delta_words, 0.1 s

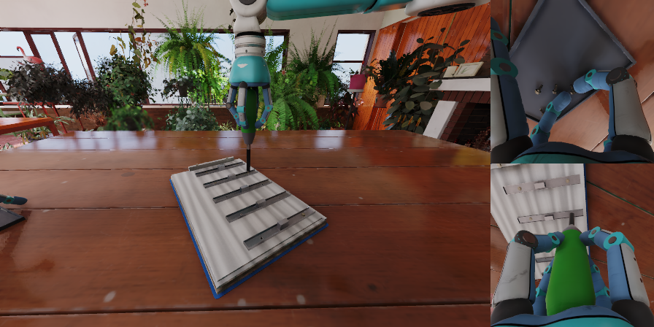R 9 74 381, 0 100 1, 93 0 -36, 26, tips 0 -20 122, 20 0 122, 0 19 122, -21 0 122. L -496 218 188, 0 100 0, 92 0 -39, 10, tips 0 12 111, 90 0 114, 0 -12 111, -92 0 112. Base. Head -24 25. Camera 225, 0 42 91, 100 0 0

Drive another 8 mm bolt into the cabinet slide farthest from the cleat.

R up 1 close 15t501531479i460499466m504460467r539498468 L down 5 near 1 tipaway 0 open 1t500500500i504500497m500500500r496500497 B500500500 E499500
